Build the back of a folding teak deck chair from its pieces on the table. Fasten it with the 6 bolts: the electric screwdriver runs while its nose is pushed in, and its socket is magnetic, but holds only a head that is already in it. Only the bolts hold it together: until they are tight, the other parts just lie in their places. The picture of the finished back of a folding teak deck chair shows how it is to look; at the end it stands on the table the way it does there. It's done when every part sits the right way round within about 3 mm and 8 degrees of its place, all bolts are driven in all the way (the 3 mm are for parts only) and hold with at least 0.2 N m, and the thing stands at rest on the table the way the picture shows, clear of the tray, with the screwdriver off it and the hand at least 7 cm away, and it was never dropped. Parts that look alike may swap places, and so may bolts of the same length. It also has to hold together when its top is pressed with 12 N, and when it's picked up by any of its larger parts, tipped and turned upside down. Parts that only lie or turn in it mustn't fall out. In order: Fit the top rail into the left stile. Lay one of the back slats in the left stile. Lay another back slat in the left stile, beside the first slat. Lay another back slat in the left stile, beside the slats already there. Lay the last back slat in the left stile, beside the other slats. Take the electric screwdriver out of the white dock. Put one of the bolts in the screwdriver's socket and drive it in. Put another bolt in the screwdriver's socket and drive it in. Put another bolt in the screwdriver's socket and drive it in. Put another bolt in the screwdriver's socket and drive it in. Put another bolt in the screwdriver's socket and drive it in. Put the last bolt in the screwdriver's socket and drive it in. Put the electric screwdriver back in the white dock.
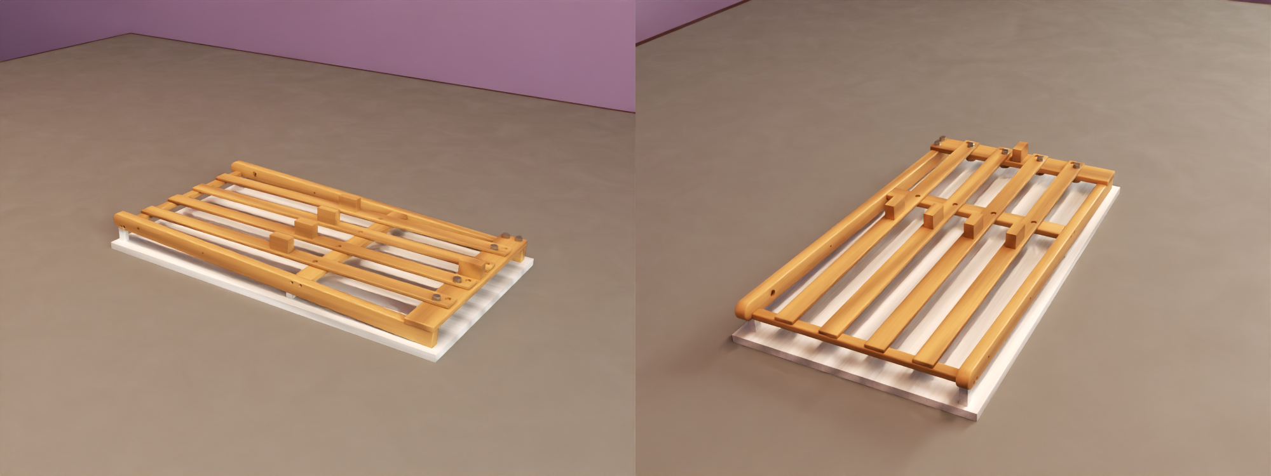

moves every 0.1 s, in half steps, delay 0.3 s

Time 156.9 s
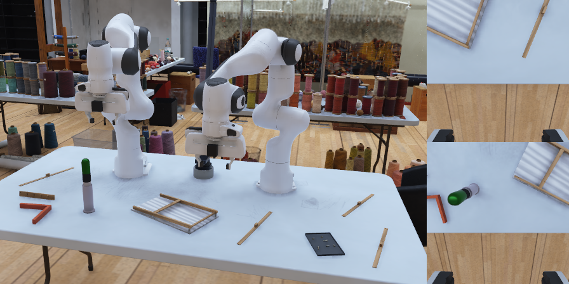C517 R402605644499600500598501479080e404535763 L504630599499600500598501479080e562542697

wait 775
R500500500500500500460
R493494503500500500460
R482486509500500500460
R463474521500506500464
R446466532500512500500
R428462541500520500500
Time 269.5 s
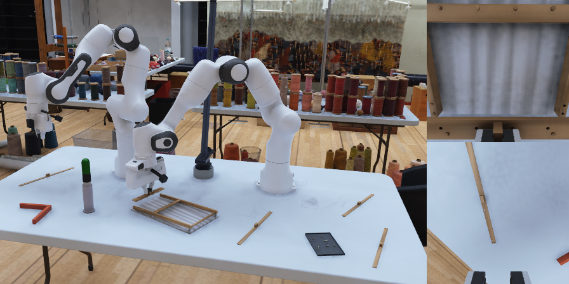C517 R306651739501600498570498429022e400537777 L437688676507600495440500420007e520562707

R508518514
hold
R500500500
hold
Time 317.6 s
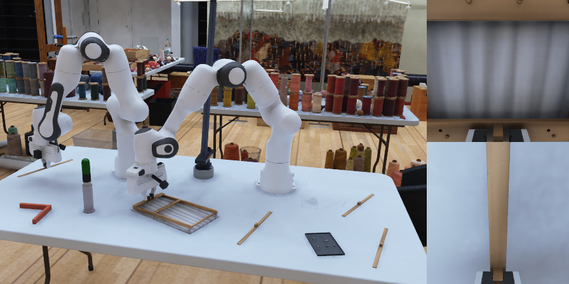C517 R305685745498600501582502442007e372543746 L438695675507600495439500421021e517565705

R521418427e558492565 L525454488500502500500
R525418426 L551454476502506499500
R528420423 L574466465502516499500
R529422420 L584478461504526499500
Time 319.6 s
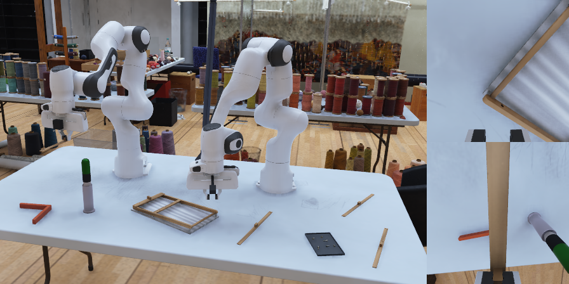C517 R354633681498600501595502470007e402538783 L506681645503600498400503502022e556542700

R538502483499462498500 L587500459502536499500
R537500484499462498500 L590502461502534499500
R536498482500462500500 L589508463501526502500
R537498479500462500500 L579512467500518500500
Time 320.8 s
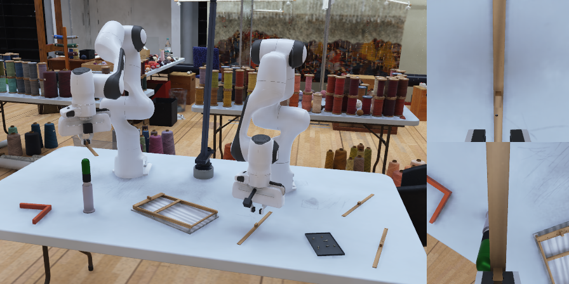C517 R378633669499600499585501552007e397537779 L545686628501600500413501549022e566543692

R536502482499462498500
R538502481499462498500
R540500480500462500500
R537498479500462500500
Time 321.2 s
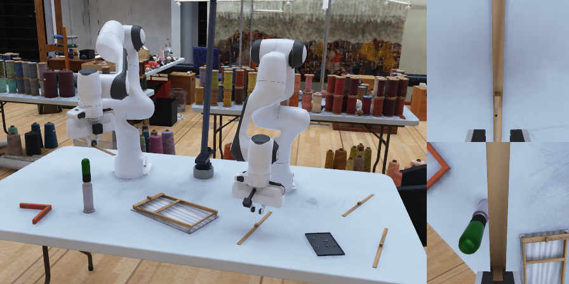C517 R386633666499600499567501574007e396537776 L545686628501600500413501549022e565543692

R525500486500474500500
hold
hold
hold
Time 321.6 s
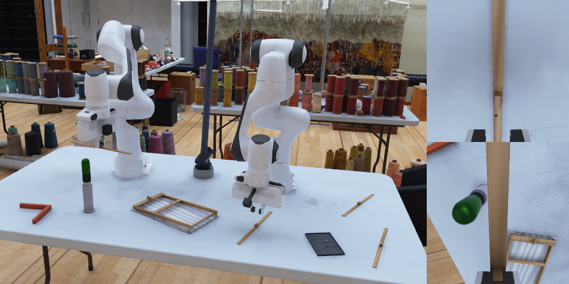C517 R394634662499600499544501590007e395536772 L545686628501600500413501549022e565543692

hold
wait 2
R504500499500496500500
R517500493500484500500
R529500486500470500500
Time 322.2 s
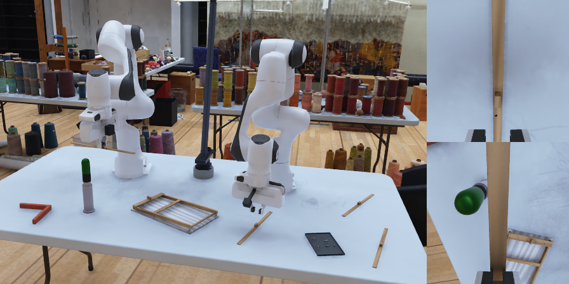C517 R395633661499600499540501592007e395536772 L545686628501600500413501549022e565543692

R536502482500462500500
R536502482500462500500
R536500482500462500500
R537500484499462498500
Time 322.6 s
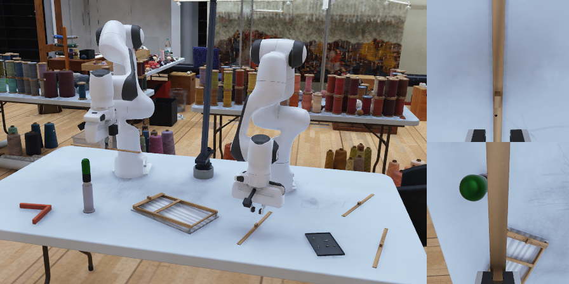C517 R399633659499600499526501597007e395536770 L545686628501600500413501549022e565543692

R538502483499462498500
R541504484500462500500
R540506487500462500500
R538508487500462500500
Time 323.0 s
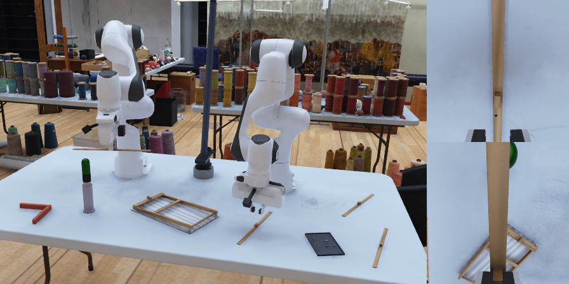C517 R407634656500600499498501600007e396536766 L545686628501600500413501549022e565543692

R536510488499462498500
R538510492499462498500
R538510494500462500500
R538512494500462500500
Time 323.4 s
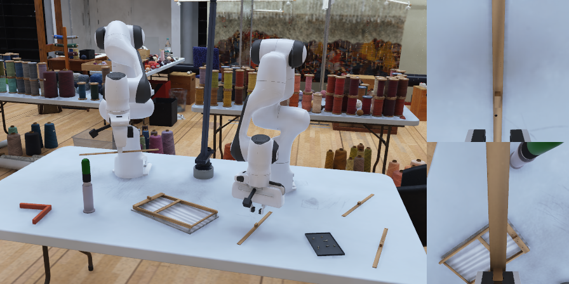C517 R415635653500600499469501595007e397536761 L545686628501600500413501549022e565543692

R536516494500462500500
R537518496499462498500
R538518498499462498500
R535520501500462500500
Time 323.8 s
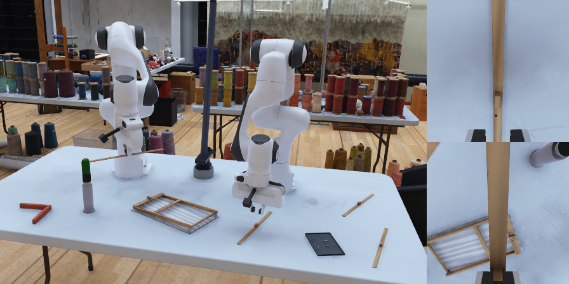C517 R423638651501600499444501583007e399536757 L545686628501600500413501549022e565543692

R533522502500462500500
R534524504500462500500
R533524508500462500500
R531522509500462500500
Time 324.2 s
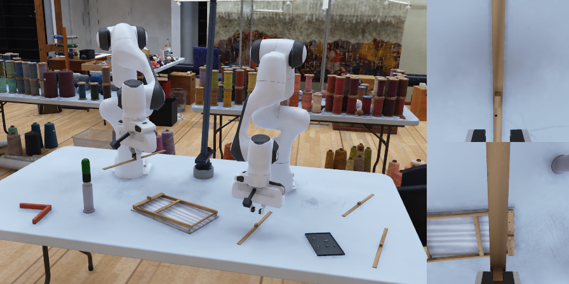C517 R431642651501600499423501564007e401536753 L545686628501600500413501549022e565543692

R531524509499462498500
R531526509500462500500
R531524509500462500500
R532526511500462500500
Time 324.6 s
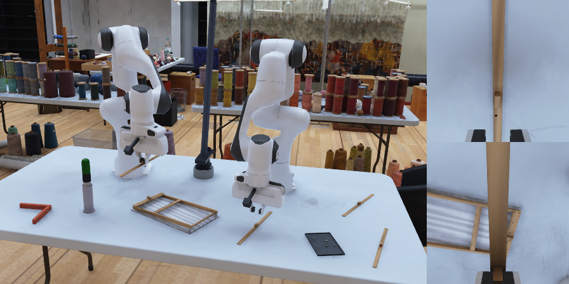C517 R437646653501600500408501539007e404536750 L545686628501600500413501549022e565543692

R532526511499462498500
R530526512500462500500
R530526510500462500500
R530526510500462500500
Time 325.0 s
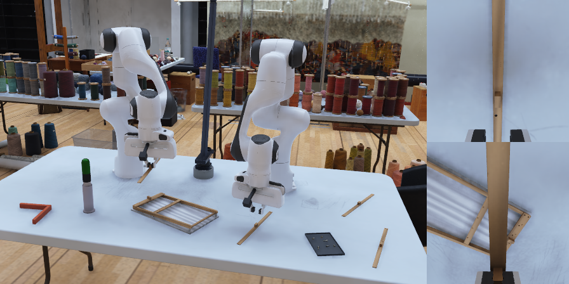C517 R444652655501600500401501512007e407537747 L545686628501600500413501549022e565543692

R531526509499462498500
R531526509500462500500
R531524509500462500500
R530524512500462500500
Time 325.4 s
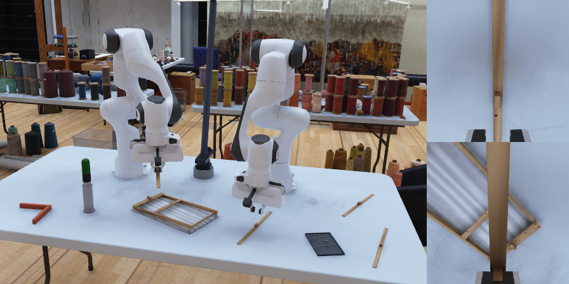C517 R450657657501600501401501483007e410538744 L545686628501600500413501549022e565543692

R530524512499462498500
R530526512500462500500
R530528510500462500500
R532532511500462500500
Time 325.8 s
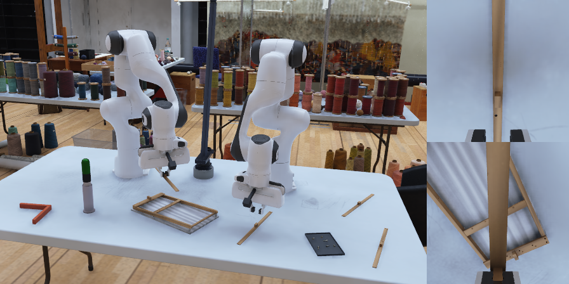C517 R457663659501600501410502456007e413539741 L545686628501600500413501549022e565543692

R539540513499462498500
R544550515499464498500e538520472
R544566515500474500500
R542574514498484501500
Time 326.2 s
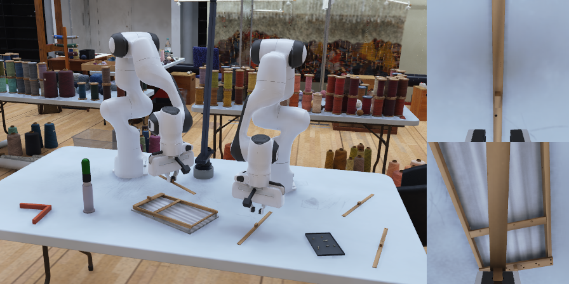C517 R463669662501600501426502433007e418541737 L545686628501600500413501549022e565543692

R525568509
R512550504
R502526499
hold
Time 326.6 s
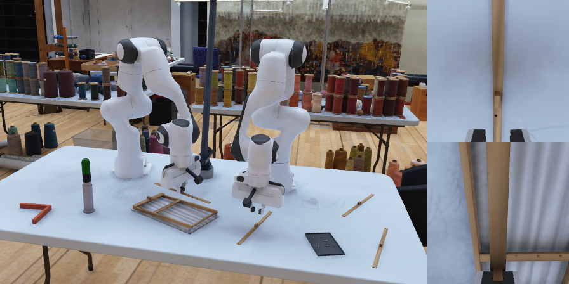C517 R472683664500600502439501421007e427547730 L545686628501600500413501549022e565543692

hold
R498500501
hold
R500500500500498500500
hold
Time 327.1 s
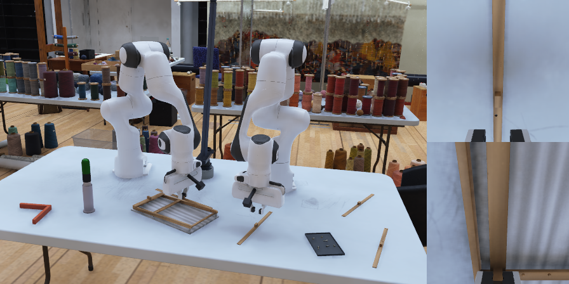C517 R473687665501600501439501421007e430550726 L545686628501600500413501549022e566543692

hold
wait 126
R500504500 L500504500
R499512498 L499508498
R499518498 L500518500
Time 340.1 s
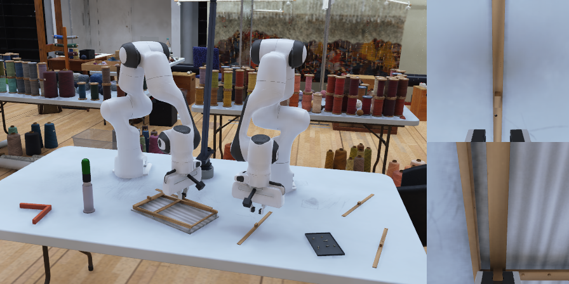C517 R473687665501600501439501420007e430550726 L545686628501600500413501549022e565543692

R500520500501500502500 L498528501
R500518500e500510483 L498538501
R500514500 L499542498
R499508498 L500540500
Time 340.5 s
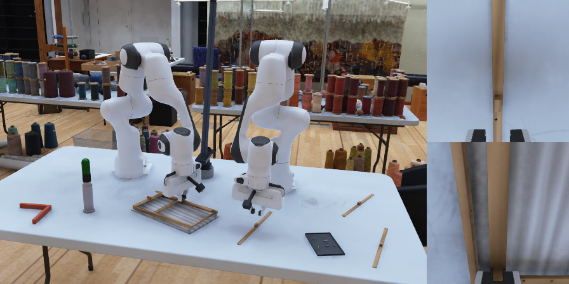C517 R473690664501600501439501421007e431551724 L545689628501600500413501549022e565544690

R502504499e492502490 L501532502
R500504500 L500522500
L499514498e503510486
R498502501 L500508500
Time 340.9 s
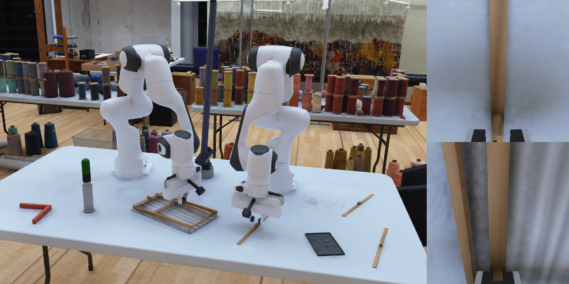C517 R473693664500600501439501420007e431553722 L545697628501600500413501549022e562549682

R497502499 L500506500500500500478
R499502498 L500504500
R502502499
R503502501
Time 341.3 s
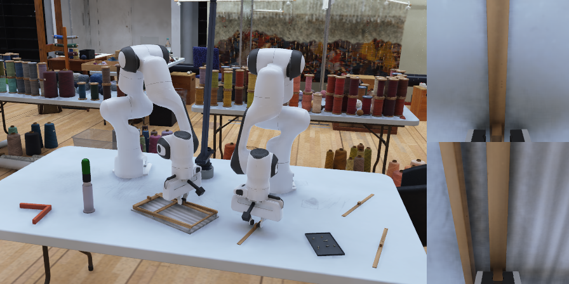C517 R472693664500600501439501420007e430553721 L545700628501600500413501549022e562551679

R503502501
R501502502
R500502504
R498502505
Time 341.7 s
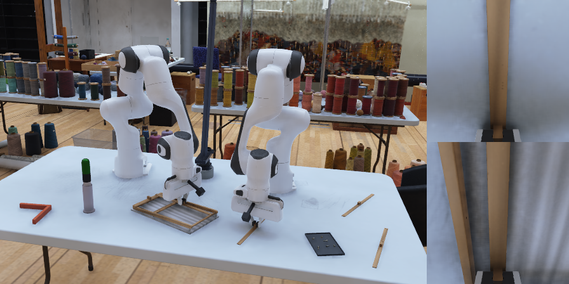C517 R473694664500600501439501421007e430554720 L545700628501600500413501549007e562551678

R497504503
R496504500
R497504497
hold
R501504497
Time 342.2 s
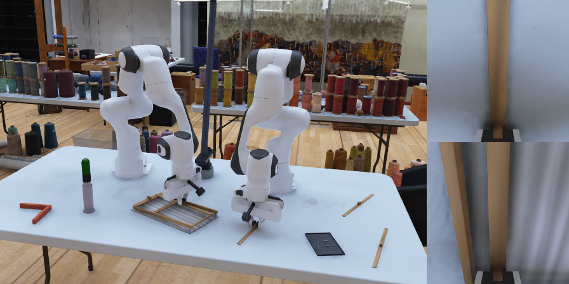C517 R473694665500600501439501420007e430554720 L545700628501600500413501549007e562551679

hold
R503504501
hold
R501506502
R499506503
R498506501
hold
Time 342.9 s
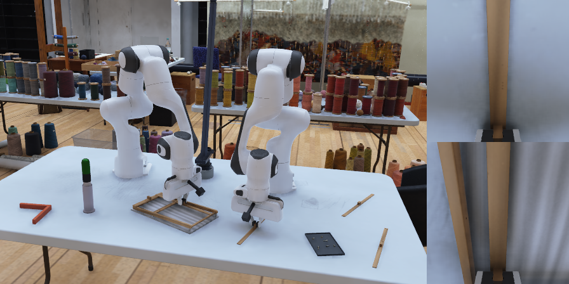C517 R473694664500600501439501421007e430554720 L545700628501600500413501549007e562551679

hold
R500506500
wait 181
R498506501500500500515
R498506501500500500513
hold
hold
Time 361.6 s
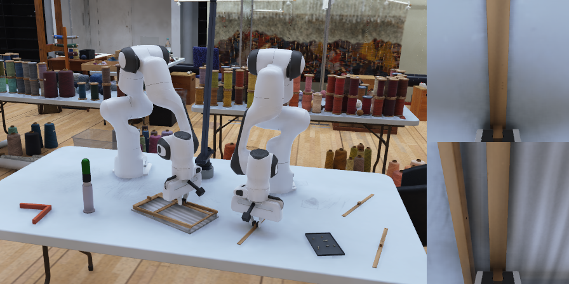C517 R473694664500600501439501420007e430554720 L545700628501600500413501549007e562551679

R501496497
R499490498
R500480500
R501464502
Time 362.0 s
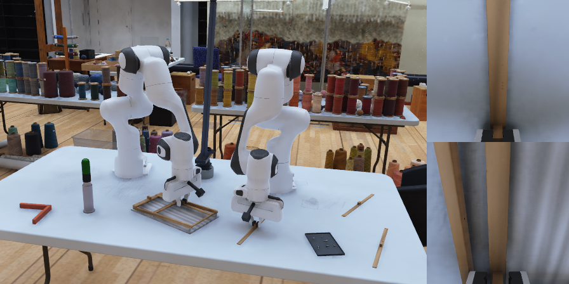C517 R473695664500600501439501421020e430554720 L545700628501600500413501549007e562551679

R507446506
R520434524
R536434548
R547442565
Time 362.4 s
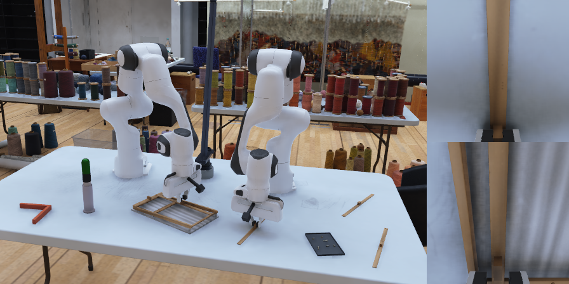C517 R473689664501600501439501420020e429552722 L545700628501600500413501549007e562551679

R542452574
R523450581
R502444583
R485442583
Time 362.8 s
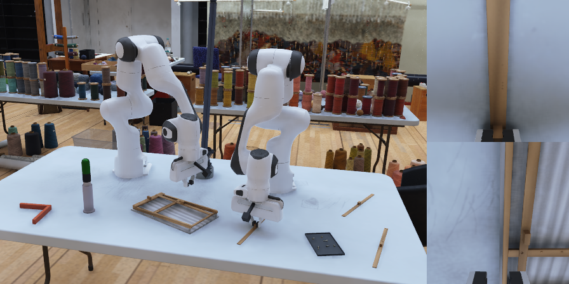C517 R480676675501600501439501421020e424545733 L545700628501600500413501549007e562551678

R473442579
R460440574
R450440565e415490596
R437442553
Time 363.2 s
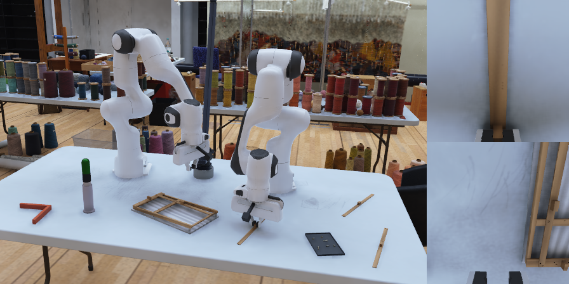C517 R480665692501600500439501421020e417538749 L545700628501600500413501549007e562551679

R428448541
R423460528
R427472518
R443482507
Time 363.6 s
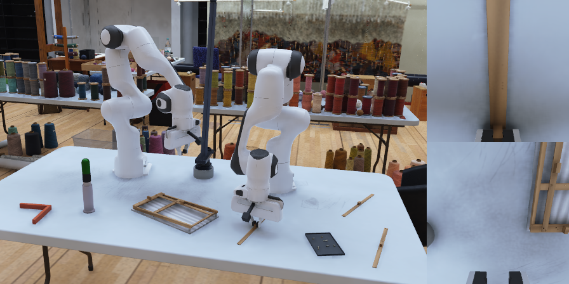C517 R469652705501600500439501420020e400536769 L545700628501600500413501549007e562551679

R465488503503500501500
R483494500
R494498500
hold
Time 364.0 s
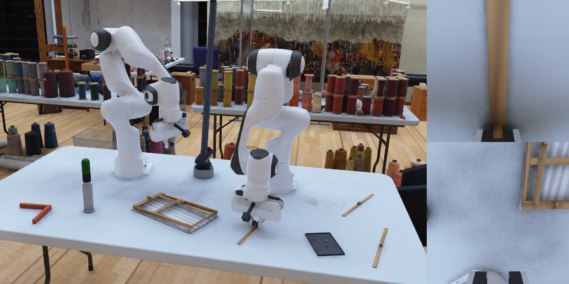C517 R455647708501600501439501420020e385540784 L545700628501600500413501549007e562551679

hold
hold
hold
hold
hold
